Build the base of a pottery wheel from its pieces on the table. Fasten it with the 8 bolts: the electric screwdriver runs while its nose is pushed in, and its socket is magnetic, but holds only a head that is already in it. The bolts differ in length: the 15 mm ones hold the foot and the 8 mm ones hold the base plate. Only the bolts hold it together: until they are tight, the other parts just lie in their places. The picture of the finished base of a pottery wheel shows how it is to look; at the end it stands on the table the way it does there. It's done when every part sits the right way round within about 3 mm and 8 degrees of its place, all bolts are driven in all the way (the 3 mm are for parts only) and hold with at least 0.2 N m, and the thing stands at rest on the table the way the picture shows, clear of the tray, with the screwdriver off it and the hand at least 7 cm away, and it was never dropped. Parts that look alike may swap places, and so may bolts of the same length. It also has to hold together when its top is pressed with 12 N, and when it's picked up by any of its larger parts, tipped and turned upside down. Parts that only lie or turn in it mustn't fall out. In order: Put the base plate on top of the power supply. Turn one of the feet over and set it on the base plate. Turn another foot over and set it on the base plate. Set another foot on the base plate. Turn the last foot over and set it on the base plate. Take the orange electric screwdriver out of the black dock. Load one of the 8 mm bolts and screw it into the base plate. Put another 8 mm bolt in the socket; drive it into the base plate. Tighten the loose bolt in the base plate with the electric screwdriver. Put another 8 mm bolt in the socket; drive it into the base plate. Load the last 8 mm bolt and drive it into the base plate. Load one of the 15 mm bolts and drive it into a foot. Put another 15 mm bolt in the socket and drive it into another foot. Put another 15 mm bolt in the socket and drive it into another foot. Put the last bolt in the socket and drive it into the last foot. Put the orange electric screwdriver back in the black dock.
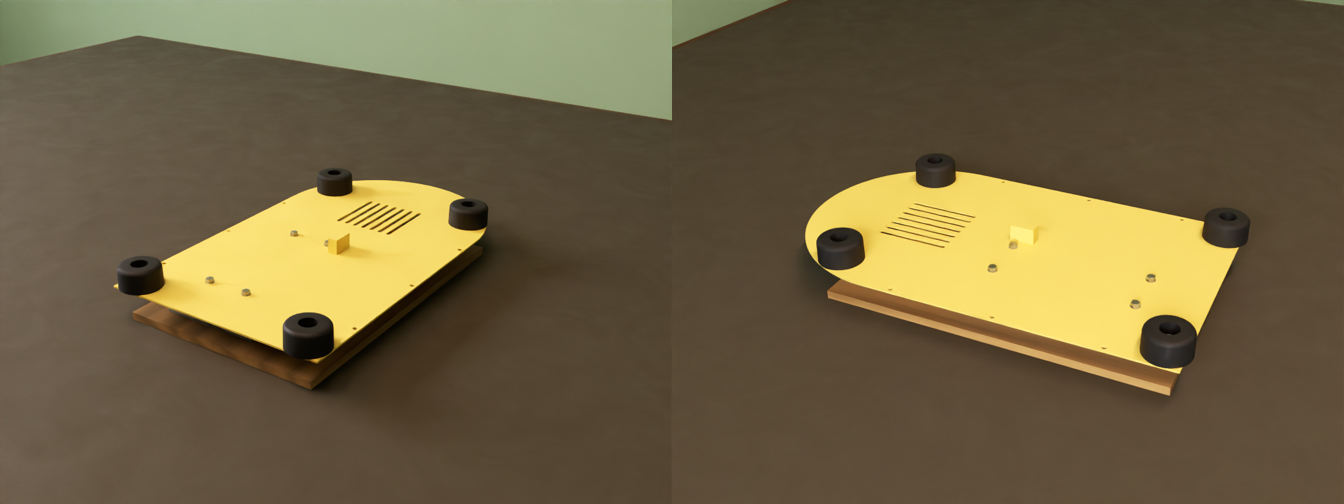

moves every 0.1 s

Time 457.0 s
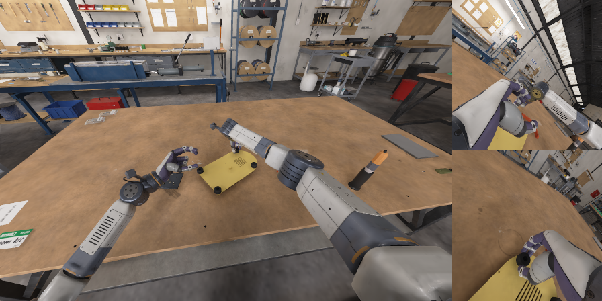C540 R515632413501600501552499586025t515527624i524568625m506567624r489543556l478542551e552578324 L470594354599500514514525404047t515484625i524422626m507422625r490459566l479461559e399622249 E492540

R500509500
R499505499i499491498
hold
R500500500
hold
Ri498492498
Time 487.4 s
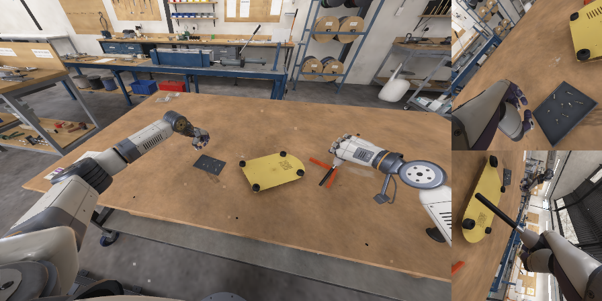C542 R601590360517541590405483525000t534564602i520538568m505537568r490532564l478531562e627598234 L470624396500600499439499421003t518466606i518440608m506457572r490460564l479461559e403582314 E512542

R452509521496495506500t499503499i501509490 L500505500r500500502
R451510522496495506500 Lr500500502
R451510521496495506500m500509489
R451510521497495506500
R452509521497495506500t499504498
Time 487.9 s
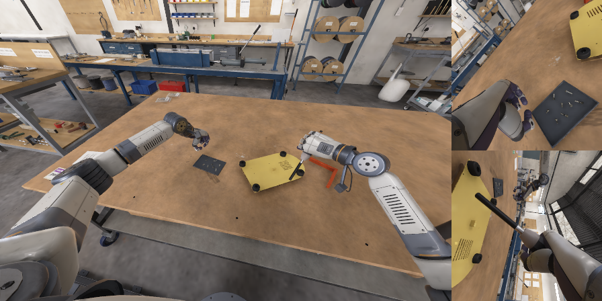C542 R579595370506546588405475519000t534564603i520538568m505537568r491532564l478531562e618604250 L470625396500600499439499421003t518467606i518439608m506457574r490460566l479461559e404583314 E512542

R452510521496495506500t499504497
R453509520496495506500i502509489
R452509520496495506500
R452509520497496506500r499510488
R451509521497496506500t499502499l500508483
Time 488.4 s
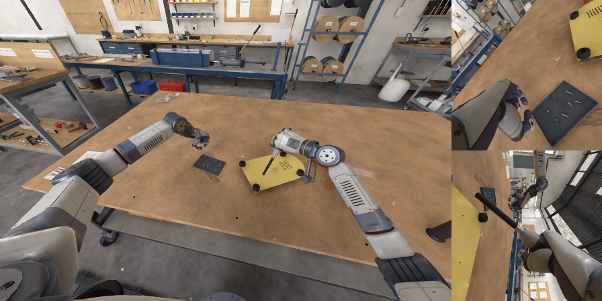C542 R552601381492551585407466512000t535565602i520538568m505537568r491532564l479530562e605609265 L470625396500600499439499421003t518467606i518439608m506457574r490460566l479461559e404583314 E512542

R451510521496495506500t500501500
R451510520496495506500
R451510518496495506500
R455509516497496505500t499501499r498510488
R461508515497496504500i501509490
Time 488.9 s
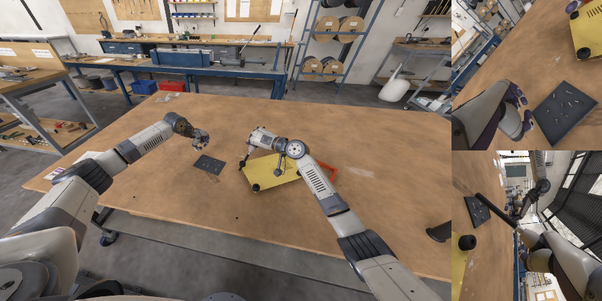C542 R528607391481555581410458507000t535564603i520538568m505536568r491532564l479530561e589610277 L470625396500600499439499421003t518467606i518439608m506457574r490460566l479461559e404583314 E512542

R471506512498497503500
R480503508499498503500
R489501504t499502499
Rl500509484
R499499500499500500500t499503498
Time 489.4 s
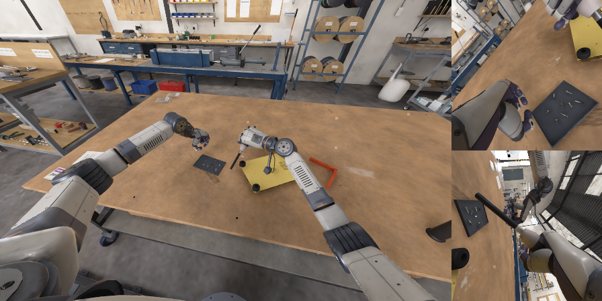C542 R520608394477555580411455505000t535564603i520538568m505536568r490532564l479530561e581609282 L470625396500600499439499421003t518467606i518439608m506457574r490460566l479461559e404583314 E512542

Rr499510488
hold
hold
Rt498503498
hold
Rt498504498
R500500499t500502499
Rt500501500i500509490
Rl500508485
hold
hold
Rt499502499i501509490
Rt499502498
hold
Rt499503498
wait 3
Rt499503498i502509490m501509489r500510488
hold
hold
Rt499502499m500509489
Rt499501500
Rr499510488
hold
hold
Rm499509489
Ri501509490r498510488
hold
Rl500508486
B500501500
B500510500
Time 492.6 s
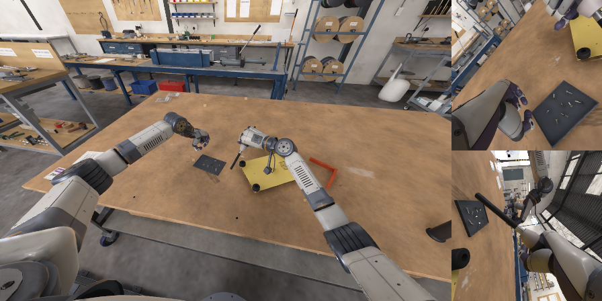C542 R520608394477555580411455505000t535564603i520538568m505537568r491532564l479531562e581609282 L470625396500600499439499421003t518467606i518439608m506457574r490460566l479461559e403583314 E512542

R500499500t499502498 B500525500
B500540500
Rt499503498 B500550500
B500554500
B499551500
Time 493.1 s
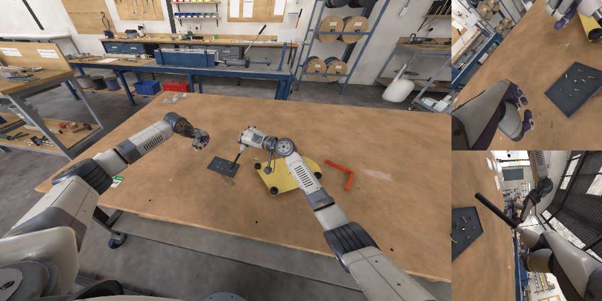C542 R520608394477555580411455505000t535564602i520538568m505537568r491532564l479531562e582609282 L470625396500600499439499421003t518467606i518439608m506457574r490460566l479461559e404583313 E512542

Rt499503498 B499543500
B500531500
Rm500509490r499510488 B500516499
Rt499504498i501509490 B500502493
Rl499508485 B500497480
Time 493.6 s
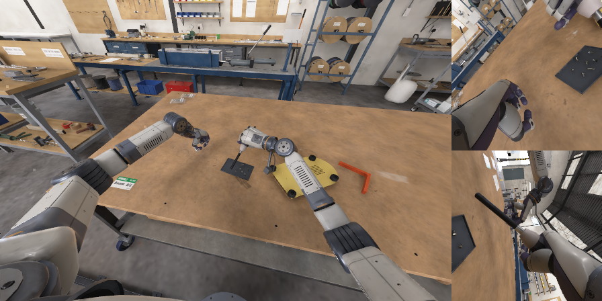C542 R521608394477556580411455506000t535565602i520538568m505537568r491532564l479531562e582609281 L471625396501600499439500421003t518467606i518439608m506457574r490460566l479461559e405583313 E512542

B500498463
B500500449
B500501439
Rl500508485 B500501435
B500501436
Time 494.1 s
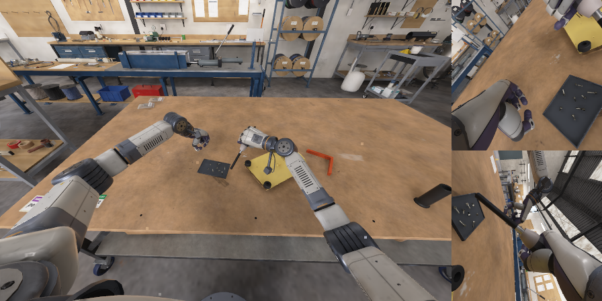C542 R520608394477555580411455506000t535565602i520538568m505537568r491532564l478531562e582609282 L470625396500600499439499421003t518467606i518439608m506457574r490460566l479461559e404583313 E512542

B500500444
Rt498504497 B500500456
B500500472
B500500488
Rm500509489
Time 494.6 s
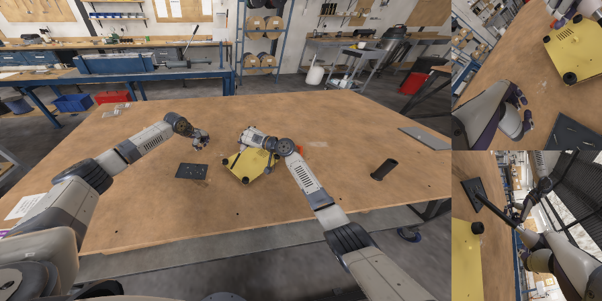C542 R520608394477555580411455505000t534565602i520538568m505537568r491532564l478531562e581609282 L470625396500600499439499421003t518467606i518439608m506457574r490460566l479461559e403583314 E512542

hold
Rr500510488
hold
hold
hold
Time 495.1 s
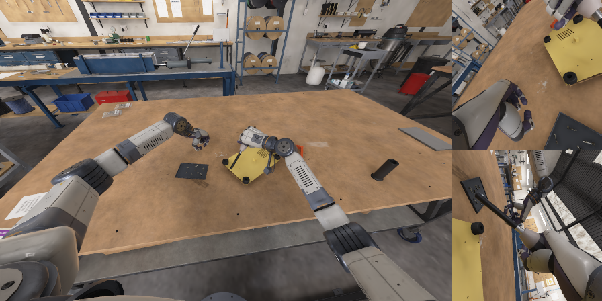C542 R520608394477555580411455505000t534565602i520538568m505537568r491532564l479531562e581609282 L470625396500600499439499421003t518467606i518439608m506457574r490460566l479461559e404583314 E512542

Rt499504498l500508485
Rr499510488
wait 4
Rr498510488
Rt499505497 L500500499500501500500
L499500498500503500500
L497501496500507500500
L494502493500512499500
L492504490499518499500
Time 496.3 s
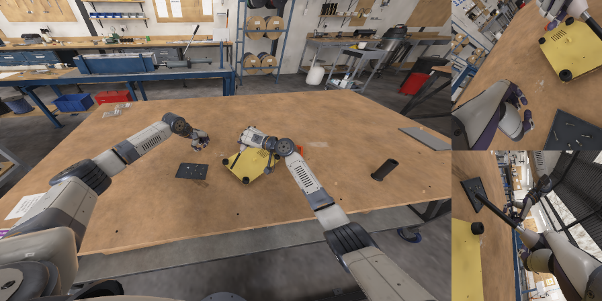C542 R520608394477555580411455505000t535565602i520538568m505537568r491532564l479531562e581609282 L469625394501600499432500427003t518467606i518439608m506457574r490460566l479461559e402583313 E512542

L489505488499523499500
Rt498505496 L489505487499526499500
L489505486498527498500
L489505486498528498500
L489506485499528499500
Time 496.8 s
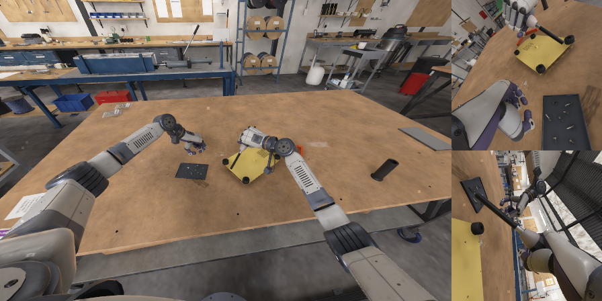C542 R520608394477555580411455505000t534566601i520538568m505537568r491532564l479531562e581609282 L464628388502600496407501463003t518467606i518439608m506457574r490460566l479461559e401584312 E512542

Rr499510488 L489506485499528499500
L488506484498528499500
Rt498504497 L489505485498528499500
L489505485499528499500
L489506486499528499500
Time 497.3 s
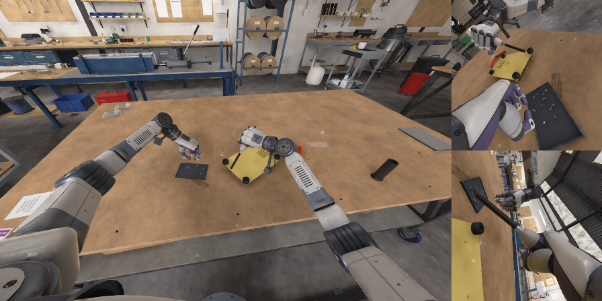C542 R520608394477555580411455506000t534566601i520538568m505537568r491532564l479531562e581609282 L458631380502600494401503510003t518467606i518439608m506457574r490460566l479461559e405584314 E512542

L488506485498528499500
L490505486498527499500
Rt499504498 L491505487499524499500
L492504490499520500500e507495506
L494503493499514500500
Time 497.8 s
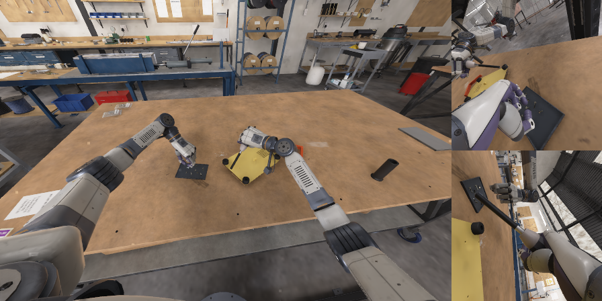C542 R520608394477555580411455506000t534566602i520538568m505537568r491532564l479531562e581609282 L454633374502600492413506548003t518467606i518439608m506457574r490460566l479461559e410583317 E512542

L496501496499508500500
Rt499504497
L500500499500501500500
hold
Rr500511488
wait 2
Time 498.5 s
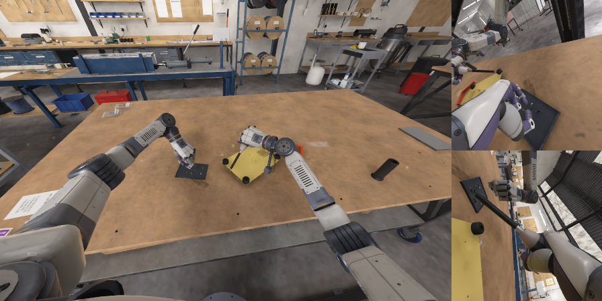C542 R520608394477555580411455506000t535565602i520538568m505537568r491532564l479531562e581609282 L452633372501600491418506557003t518467606i518439608m506457574r490460566l479461559e411582318 E512542

hold
Rr499510488
hold
Ri501509489
Rl500508484
Rr498510488
L499500499
L498507498
L496515497
L496522496
L496524497
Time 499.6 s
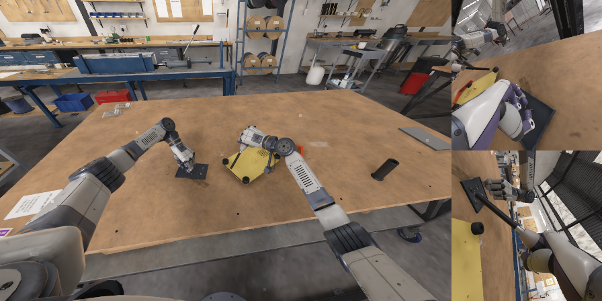C542 R520608394477555580411455506000t535565602i520538568m505537568r491532564l479531562e581609282 L451640371501600491418506557003t518467606i518439608m506457574r490460566l479461559e410584317 E512542

L498519498
Rt498503498 L499511499
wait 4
Rr499511488
Rt499504498 L500500500
L500501500
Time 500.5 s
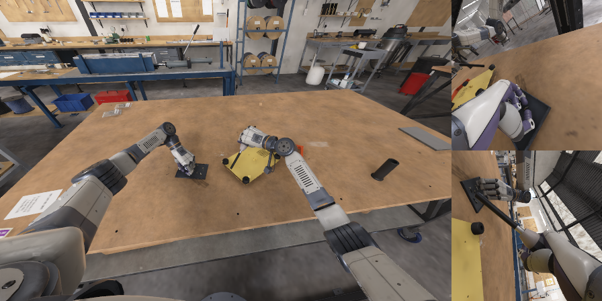C542 R520608394477555580411455506000t534565602i520538568m505537568r491532564l479531562e581609282 L451644371501600491418506557003t518467606i518439608m506457574r490460566l479461559e411586316 E512542

hold
L500502500
Rl500508485 Lt500499500i500501500
L500502500t500497499i500503499m500500498r500500498l500500499
Rt499504497 Lm500500497r500500497l500500497
Lm500500497
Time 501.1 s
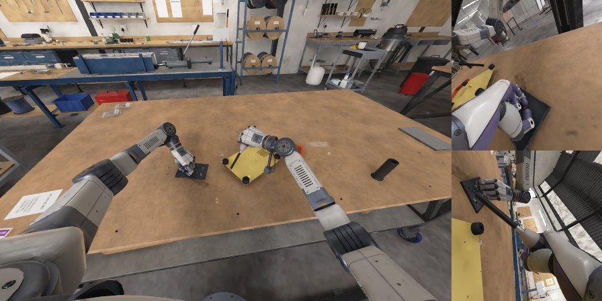C542 R520608394477555580411455505000t534565602i520538568m505537568r491532564l479531562e581609282 L451644371501600491418506557000t518464605i518441607m506457572r490460564l479461558e412586317 E512542

Lt500498500i500502499m500500497r500500497
Lt500499500m500500497r500500497l500500498
L500501499m500500497l500499498
Lt500499500i500501500m500500497r500499498
Li500501500m500499498l500499498
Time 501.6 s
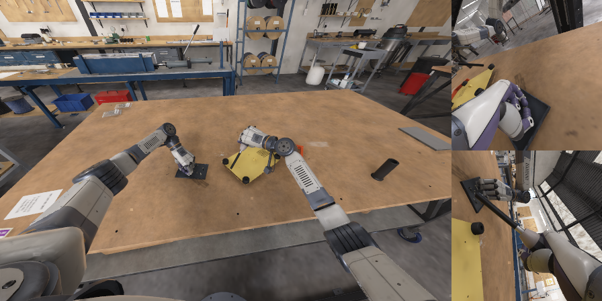C542 R520608394477555580411455506000t534565602i520538568m505537568r491532564l479531562e581609282 L451645371501600491418506557000t518463604i519443606m506457568r490460561l479460555e412587316 E512542

L500501500r499499499
Lt500499501i500501500
hold
Li500501500
Lt500499500i500501500
L500502500i500501500r500500499
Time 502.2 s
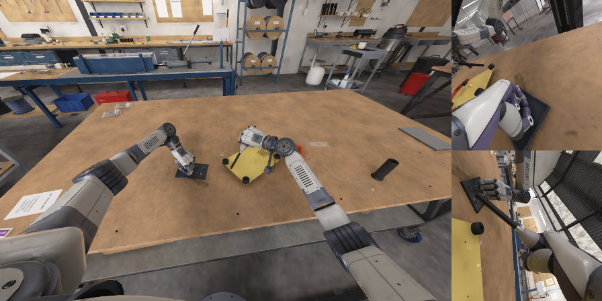C542 R520608394477555580411455505000t534565602i520538568m505537568r491532564l479531562e581609282 L451645371501600491418506557000t518461605i519445607m506456567r490459559l478459553e412586316 E512542

L500499500i500501500
Rt499505497 Li500501500
L500499500i500501500
L500502500t500499501i500501500
Li500501500
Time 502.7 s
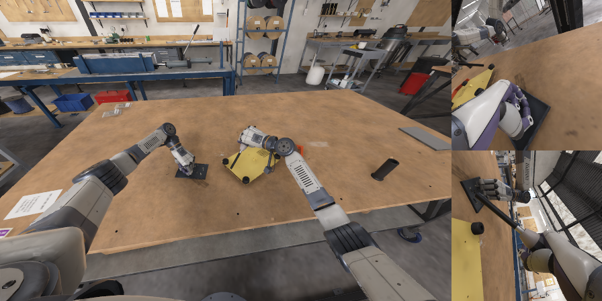C542 R520608394477555580411455506000t535565602i520538568m505537568r491532564l479531562e581609282 L451645371501600491418506557000t518460605i519446607m506456567r490459559l478459553e412587316 E512542

L500499500t500499500i500501500
Lt500499500
L500500500i500502500
Ri502509489
Rt498504496 Li500502499
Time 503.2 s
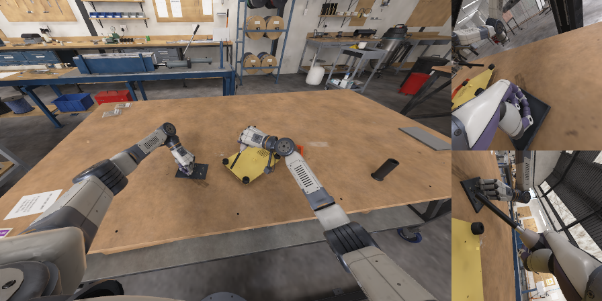C542 R520608394477555580411455506000t535565602i520538568m505537568r491532564l479531562e581609282 L451644371501600491418506557000t518460605i519446607m506456567r490459559l478459553e412586316 E512542

Rt498503497 Lt500498500
Rt499501499 L500499500
Rt500500501 L500498500
L500498500t500498499
L500498499
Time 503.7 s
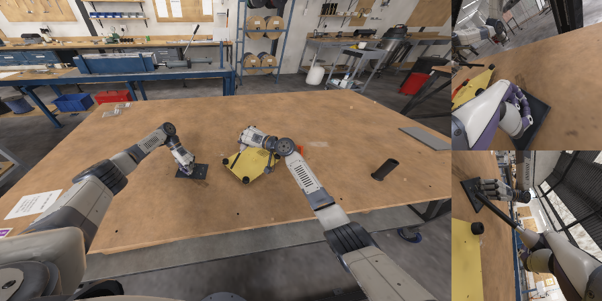C542 R520608394477555580411455506000t535564603i520538568m505537568r491532564l479531562e581609282 L451644371501600491418506557000t518459606i519446607m506456567r490459559l478459553e412586316 E512542

hold
Ri501509490
L500500500
hold
Lt500498499i500503499e504506499
Rt499502498 L500498500t501497498i501504498m500500499r500499499
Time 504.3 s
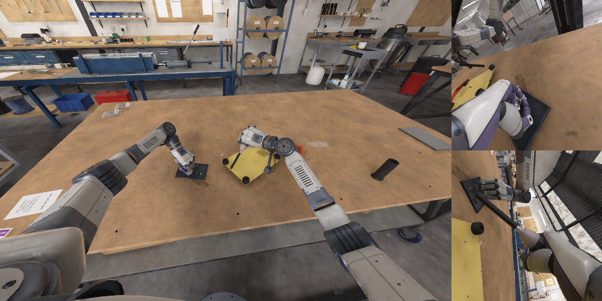C542 R520608394477555580411455505000t535564603i520538568m505537568r491532564l479531562e581609282 L451644371501600491418506557000t518459606i519446607m506456567r490459559l478459553e412587316 E512542

L500497500m500499498r500499498l500499499
L500493500t501496498m500500497l500499498
Rt498503499 L500489501t500496498m500499498r500499498
L502484502m500500498
L503481503
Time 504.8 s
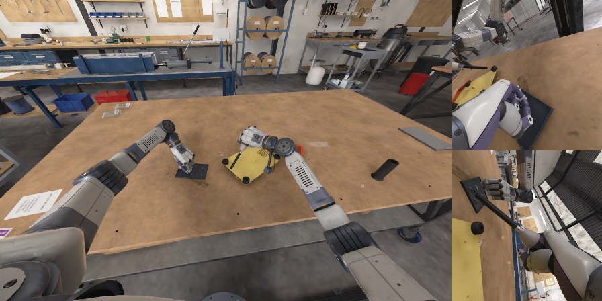C542 R520608394477555580411455506000t535564602i520538568m505537568r491532564l479531562e581609282 L451640371501600491418506557000t518459606i519447607m506455564r490457556l478458551e412587316 E512542

Rt499502499i501509490 L503481504
Rt500501499 L503483504
L502490503
L501495501
Rt499502499
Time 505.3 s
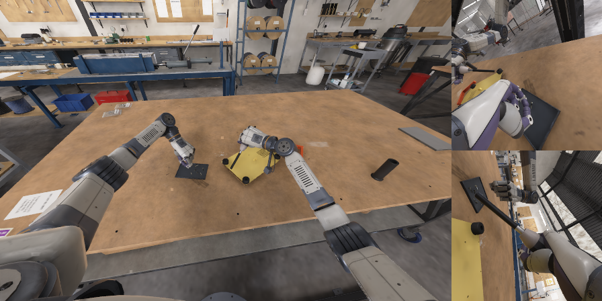C542 R520608394477555580411455506000t535564603i520538568m505537568r491532564l479531562e581609282 L452633373501600491418506557000t518459606i519447607m506455563r490457556l478458551e412584318 E512542

hold
hold
Rt499503498
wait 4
Rt498503498
R499500499t498504498i500509490 L501500499
R495502496 L504501494502501499500
R491504492 L508501487504501497500i500503499
R486506487i501509490 L512502478507502494500
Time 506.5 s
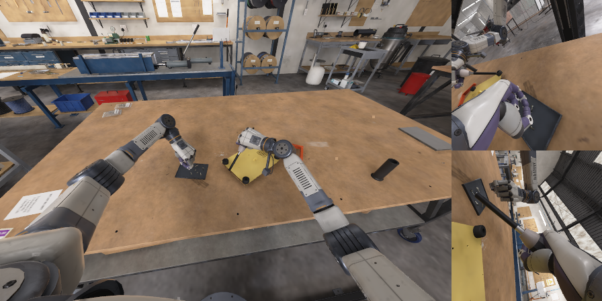C542 R518609392477555580411455505000t534565602i519538568m505537568r491532564l478531562e581610281 L454634370503600494419506558000t518459606i519447607m506455563r490457556l478458551e409586315 E512542

R482507483t499504497 L518503469510502492500
R478508481e501509491 L523503461513503490500t501495497
R476510480e505506492 L526503456514503488500i501504498e463512464
R476511480 L527503454514504487500
R476512479 L526504454514504487500
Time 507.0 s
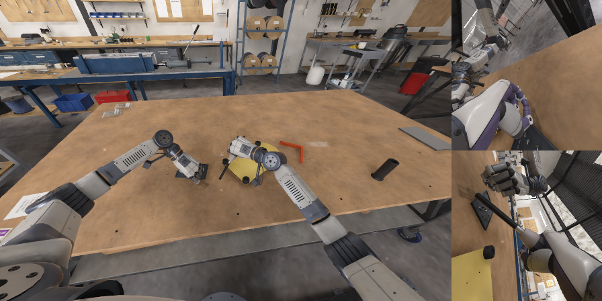C542 R507614382477555580411455506000t534565602i520538568m505537568r491532564l479531562e581614277 L467635351521597516423506564000t518459606i519447608m506455563r490457556l478458551e393592300 E512542

R476513478 L526506455514503488500
R478512479i502509490 L523508459513503489500
R481512480 L519511467511503491500
R484512482 L515514476508502493500
R486513485t500502499 L509516485505501495500
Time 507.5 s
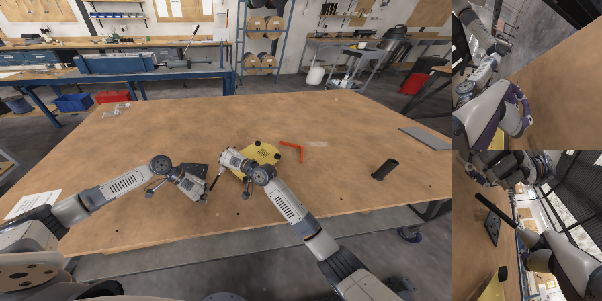C542 R497620373477555580411455505000t534565602i520538568m505537568r491532564l479531562e577621270 L477640335536588532427505568000t518459606i519447608m506455563r490457556l478458551e384595286 E512542

R488511487t500501500 L505515492
R491508490 L501510497
R494506492t499501499 L501506499
R496504495i501509490 L500502500
R497503496 L500500500
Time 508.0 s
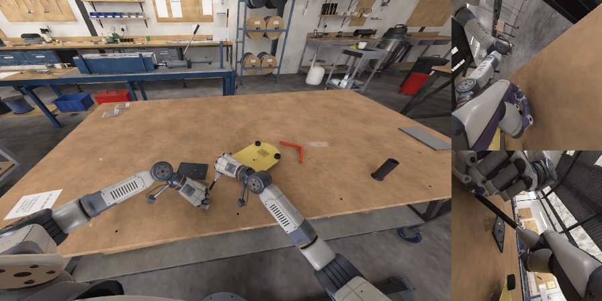C542 R493624369477555580411455505000t535564602i520538568m505537568r491532564l479531562e574624266 L478644333537587533427505568000t518459606i519447608m506455563r490457556l478458551e384597284 E512542

R499501498
Rt499502499
hold
Rt499503499
hold
hold
Rt498503498
hold
Rr499511489
Rt499503497
hold
hold
Rt499503498m499509490
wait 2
Rr499510488
R500499498
R500498498
